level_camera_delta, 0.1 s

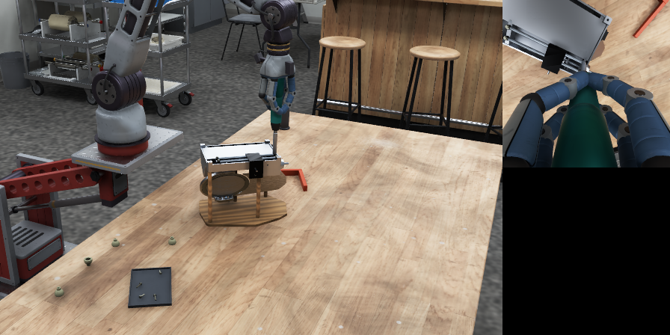R 81 504 1560, 2 100 1, 75 -2 66, 0, tips 21 -3 144, 18 7 145, -18 3 144, -18 -8 145. Base. Camera 825, 1 40 92, 100 -2 0

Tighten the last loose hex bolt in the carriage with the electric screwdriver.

R500503500500500500500t497517490i500469479m500472479r500531480 B500500500
